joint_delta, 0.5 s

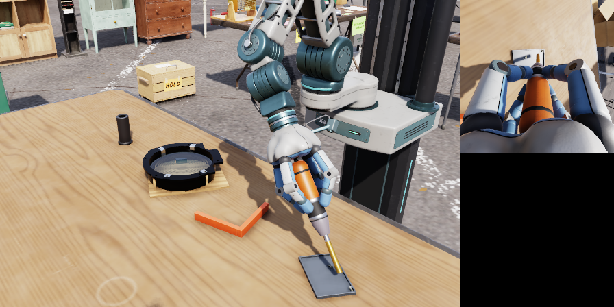R joints -2 -4 23 129 -38 13 5, 543 239 894, 11 61 -78, 95 17 26, 27, tips 0 -23 156, 25 0 156, 0 23 157, -22 0 157. Torso joints 581. Base. Camera 1129 654 1354, -59 -67 -45, -75 66 0

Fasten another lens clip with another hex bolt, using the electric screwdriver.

R622513729507317380257485t499527485i461495473m495460472r544496465 B500500500
